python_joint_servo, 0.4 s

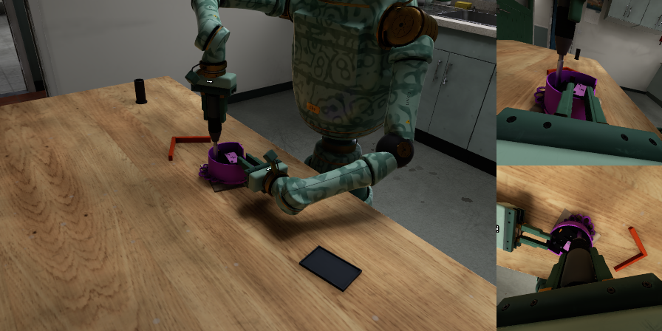R joints 110 5 -110 75 -100 90 3, 525 0 195, -1 0 -100, 58 -82 -1, 37. L joints 31 24 -31 69 151 -87 104, 478 81 83, 0 -100 0, -100 0 0, 19. Torso joints 301. Base. Camera 1039 873 649, -50 -70 -52, -82 57 2
right.servo_j([1.914, 0.094, -1.921, 1.302, -1.745, 1.564, 0.061])
right.gripper.move(0.037)
left.servo_j([0.539, 0.426, -0.543, 1.204, 2.632, -1.512, 1.816])
left.gripper.move(0.019)
torso.move(0.301)
base.move(0.000, 0.000, 0.000)

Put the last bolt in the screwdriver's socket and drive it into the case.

right.servo_j([1.904, 0.091, -1.925, 1.301, -1.752, 1.556, 0.066])
right.gripper.move(0.027)
left.servo_j([0.539, 0.427, -0.545, 1.204, 2.629, -1.512, 1.817])
left.gripper.move(0.020)
